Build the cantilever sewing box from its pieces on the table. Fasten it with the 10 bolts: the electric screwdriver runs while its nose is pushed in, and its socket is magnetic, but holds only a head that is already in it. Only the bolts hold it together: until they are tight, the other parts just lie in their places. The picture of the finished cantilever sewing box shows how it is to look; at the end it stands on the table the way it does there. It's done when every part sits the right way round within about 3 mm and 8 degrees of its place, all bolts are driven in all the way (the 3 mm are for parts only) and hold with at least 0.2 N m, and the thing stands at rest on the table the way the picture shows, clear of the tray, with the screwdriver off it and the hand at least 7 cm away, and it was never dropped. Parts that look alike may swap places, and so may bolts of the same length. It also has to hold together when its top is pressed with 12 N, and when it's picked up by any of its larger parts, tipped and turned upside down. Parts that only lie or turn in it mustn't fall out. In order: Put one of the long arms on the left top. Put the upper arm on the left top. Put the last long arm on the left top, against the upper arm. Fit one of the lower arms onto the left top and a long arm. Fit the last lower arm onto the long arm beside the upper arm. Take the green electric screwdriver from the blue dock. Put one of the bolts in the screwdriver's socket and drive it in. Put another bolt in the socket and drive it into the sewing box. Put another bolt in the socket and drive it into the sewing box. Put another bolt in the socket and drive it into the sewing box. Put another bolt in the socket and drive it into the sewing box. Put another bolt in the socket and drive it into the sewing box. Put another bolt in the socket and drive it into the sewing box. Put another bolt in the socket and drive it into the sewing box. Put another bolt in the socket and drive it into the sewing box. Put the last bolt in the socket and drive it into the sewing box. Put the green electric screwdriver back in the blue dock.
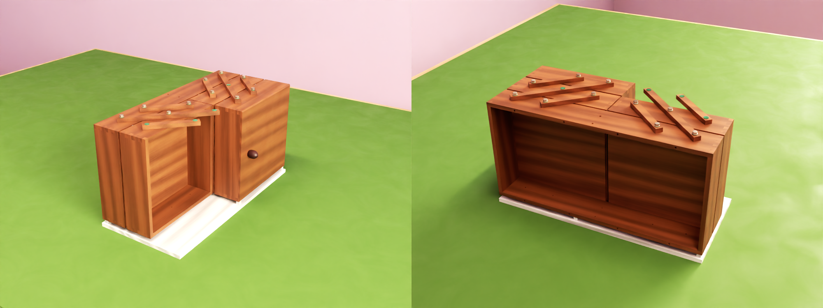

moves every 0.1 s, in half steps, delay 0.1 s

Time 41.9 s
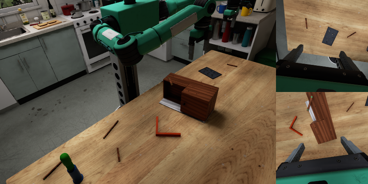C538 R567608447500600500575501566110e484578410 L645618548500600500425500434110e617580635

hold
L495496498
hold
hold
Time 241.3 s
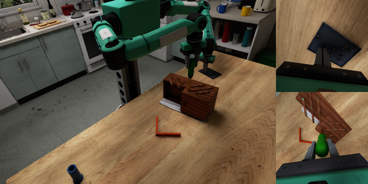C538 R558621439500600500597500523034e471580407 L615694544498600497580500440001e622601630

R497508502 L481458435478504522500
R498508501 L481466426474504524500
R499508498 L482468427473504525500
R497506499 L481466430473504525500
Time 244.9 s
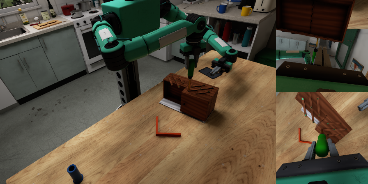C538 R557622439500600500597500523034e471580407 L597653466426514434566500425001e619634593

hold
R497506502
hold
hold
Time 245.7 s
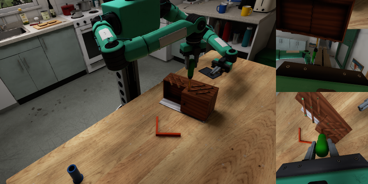C538 R557622439500600499597500523034e471580407 L597653466426514434566500425001e619634593

hold
R498506501
hold
hold
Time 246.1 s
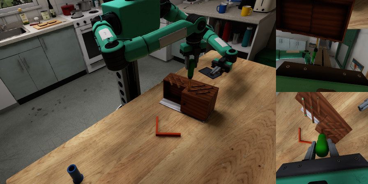C538 R558622439500600500597500523034e471580407 L597653466426514434566500425001e619634593

R497506502
hold
R497508502
hold
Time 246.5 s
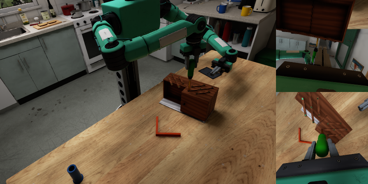C538 R557622439500600499597500523034e471580407 L597653466426514434566500425001e619634593

hold
R498506501
hold
hold
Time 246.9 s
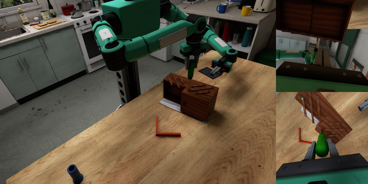C538 R558622439500600500597500523034e471580407 L597653466426514434566500425001e619634593

hold
hold
hold
R497506502
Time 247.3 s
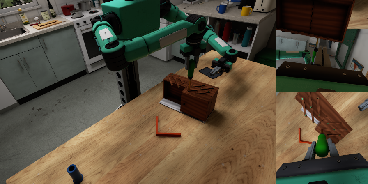C538 R558622439500600500597500523034e471580407 L597653466426514434566500425001e619634593

hold
hold
R498506501
hold
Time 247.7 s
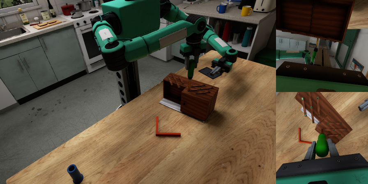C538 R558622439500600499597500523034e471580407 L597653466426514434566500425001e619634593

hold
R497506502
hold
hold
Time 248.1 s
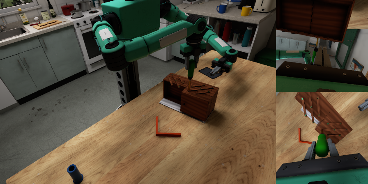C538 R558623439500600499597500523034e471581407 L597653466426514434566500425001e619634593

hold
R498506501
hold
hold
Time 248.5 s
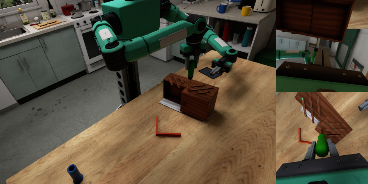C538 R558623439500600500597500523034e471581407 L597653466426514434566500425001e619634593

hold
hold
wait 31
R497486502
R496444500
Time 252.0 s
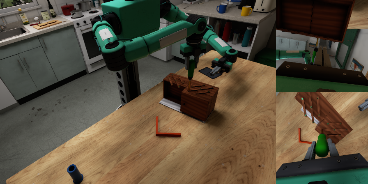C538 R558623439500600500597500523034e471581407 L597653466426514434566500425001e619634593

R499416503e507454505
R508416509e514438508 Le503496494
R522444519500494500500e528446514
R543468531499488498500
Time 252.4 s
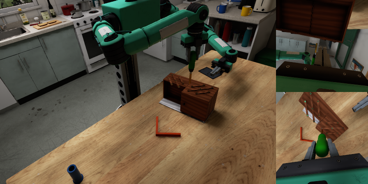C538 R558609440500600501597500523034e472572408 L597653466426514434566500425001e619635593

R559490540500484500500
R574496545500482500500
R579498550499480498500
R577502555499480498500
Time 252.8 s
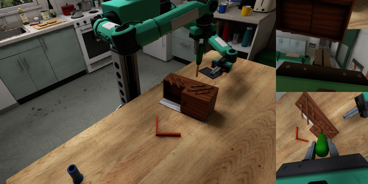C538 R571606448500600501594500534034e486567414 L597653466426514434566500425001e619633593

R573502555499480498500
R571500552499480498500
R562496545499482498500
R551494538499486498500
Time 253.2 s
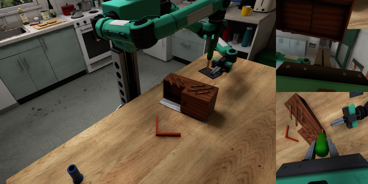C538 R588607459500600500588500548034e502567425 L597653466426514434566500425001e619633593

R538494527501490497500
R523496517502494499500
R511498507
R502498503
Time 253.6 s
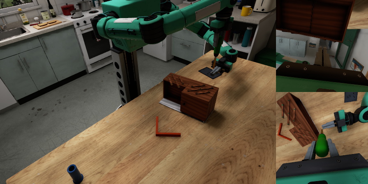C538 R597606465500600500584500554034e511566432 L597653466426514434566500425001e619633593

hold
hold
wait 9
R495502503
R494512506
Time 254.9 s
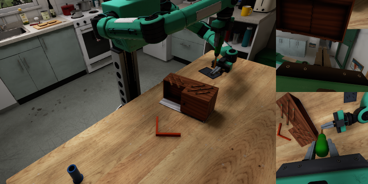C538 R598606465500600500584500555034e511566433 L597653466426514434566500425001e619633593

R492522507
R493526504
R494520501
R495514498
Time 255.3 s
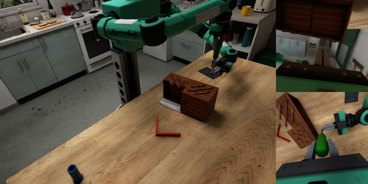C538 R597612467500600500584500555034e511569432 L597653466426514434566500425001e619633593

R496510500
R497506502
R497506502
R497506502
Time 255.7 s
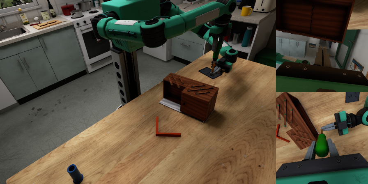C538 R597614466500600500584500555034e511570432 L597653466426515434566500425001e619633593

R496506500
R496506500
R496508500
R494508501
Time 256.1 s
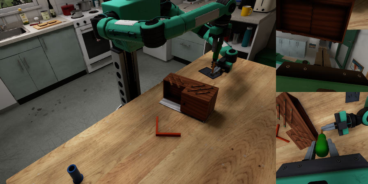C538 R597615466500600500584500555034e511571431 L597653466426515435566500425001e619633593

R495508503
R495506503500498500500
R496502500
R496498500
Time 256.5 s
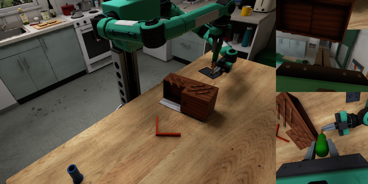C538 R597615466500600500583500555034e511571431 L597653466426515435566500425001e619633593

R496494500 L497494499498500501500
R497492502
R497494502
hold
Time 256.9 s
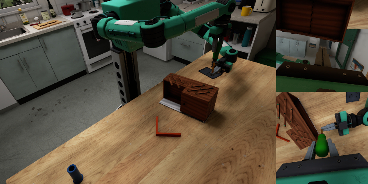C538 R597614466500600500583500555034e511570431 L597653465426514435566500425001e619633592

R497496502
hold
hold
hold
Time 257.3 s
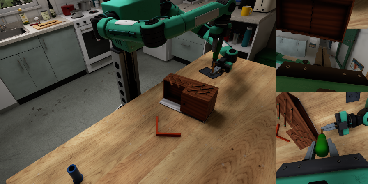C538 R597614466500600500583500555034e511570431 L597653466426514434566500425001e619633593

hold
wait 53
L497498502500500500514
L497498502500500500509
L497498499
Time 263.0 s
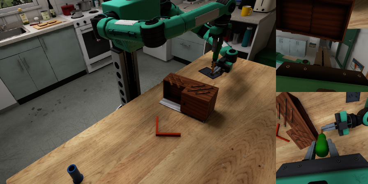C538 R597614466500600500583500555034e511570432 L597653466426514434566500425012e619633593

L497498499
R497494499 L499498503
R497486499 L509496511
R497476502 L516496523500504496500
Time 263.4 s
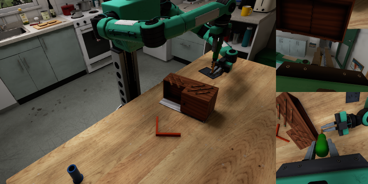C538 R597614466500600500583500555034e511570432 L597653466426514434566500425010e619633593

R497470502 L519502542501510486500
R495470496 L521510553501516477504
R493476483 L516518553500522472500
R486484467 L512522550499524470500
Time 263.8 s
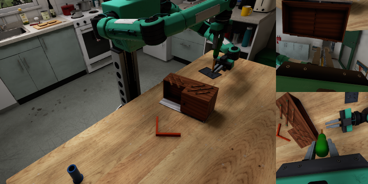C538 R597609466500600500583500555034e511568432 L601654474423521439561494421014e621630597

R477494447 L509524548499524470500
R468500431 L507524549501524469500
R463506418 L508522551500524468500
R462508413 L512520553498522469503
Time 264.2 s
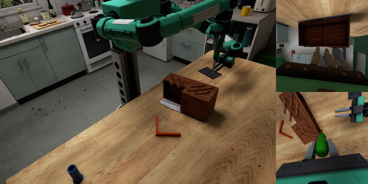C538 R593608456500600500583500555034e505567427 L604659484420538453543483412014e623625599

R464508417 L513522552499522470500
R470508427 L513524552501524469495e509474508
R474512441 L510524550501524469500
R479516459 L511522549501524469500
